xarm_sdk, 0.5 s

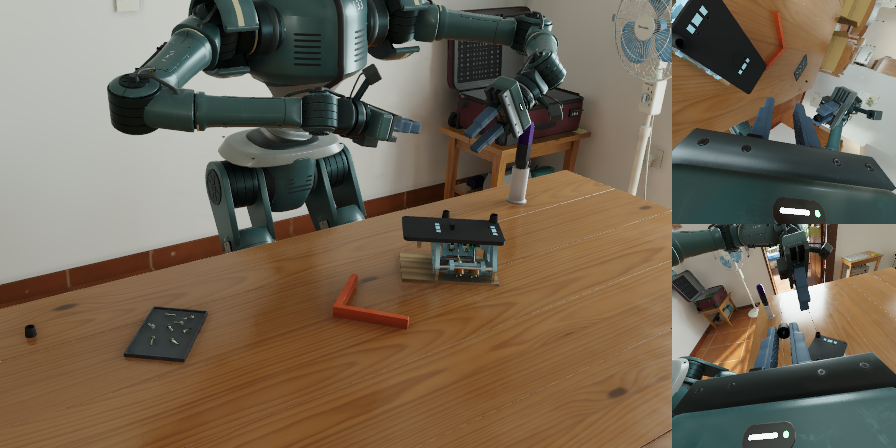R 395 -8 287, -1 97 -23, 100 1 1, 17. L 440 119 256, 1 -84 -55, 1 -55 84, 28. Base. Camera 1435 -905 688, -74 53 -40, 57 82 4
right.set_servo_cartesian([395.4, -7.8, 287.2, 178.7, -76.5, 92.0])
right.set_gripper_position(128)
left.set_servo_cartesian([440.0, 119.1, 255.8, 123.1, 0.4, 0.8])
left.set_gripper_position(215)
base.move(0.0, 0.0, 0.0)

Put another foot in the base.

right.set_servo_cartesian([416.8, 25.4, 327.4, 209.6, -89.4, 61.0])
right.set_gripper_position(0)
left.set_servo_cartesian([425.6, 110.8, 302.2, 102.8, 0.2, 0.4])
base.move(-0.1, 0.2, 0.0)
